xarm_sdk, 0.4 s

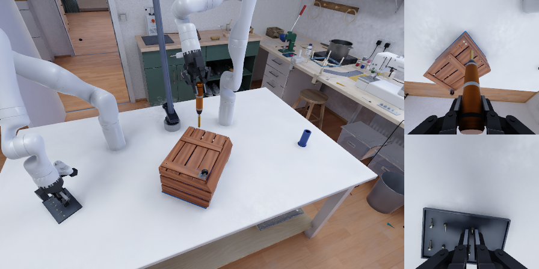R 368 -552 28, 0 0 -100, 78 63 0, 8. L 263 73 384, 47 7 -88, -14 99 1, 31. Camera 1016 -216 807, -71 29 -64, 36 93 3
right.set_servo_cartesian([367.6, -552.1, 28.2, 179.8, -0.1, 129.0])
right.set_gripper_position(79)
left.set_servo_cartesian([263.3, 72.7, 384.2, 179.5, 28.4, -172.3])
left.set_gripper_position(304)

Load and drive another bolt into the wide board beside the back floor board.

right.set_servo_cartesian([367.9, -552.4, 26.5, 179.7, -0.2, 129.0])
right.set_gripper_position(89)
left.set_servo_cartesian([263.9, 71.9, 387.0, 179.7, 28.4, -172.2])
left.set_gripper_position(11)
